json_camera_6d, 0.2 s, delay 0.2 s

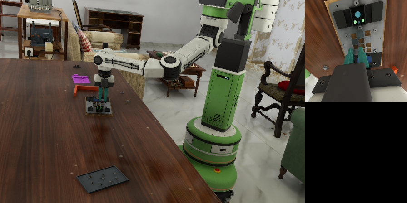R -262 -19 1564, -13 92 36, -97 -5 -24, 16. Base. Camera 629, 13 -92 -36
{"arm": {"position": [-0.262, -0.019, 1.564], "rotation": [0.207, 0.380, -0.901, -0.969, -0.047, -0.242], "gripper": 0.016}, "base": [0.000, 0.000, 0.000]}

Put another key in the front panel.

{"arm": {"position": [-0.264, -0.004, 1.569], "rotation": [0.207, 0.381, -0.901, -0.969, -0.047, -0.242], "gripper": 0.000}, "base": [0.000, 0.000, 0.000]}
